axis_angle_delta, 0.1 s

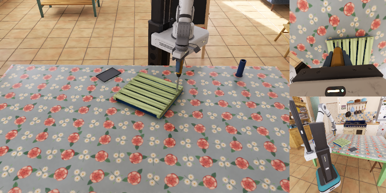R 331 -397 961, -1 0 -100, 21 -98 0, 30. Base. Camera 957 -1316 1672, -54 55 -64, 72 69 0

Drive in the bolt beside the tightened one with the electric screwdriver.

position: 0.0 0.0 0.1; gripper: 0.9
base: 0.0 0.0 0.0
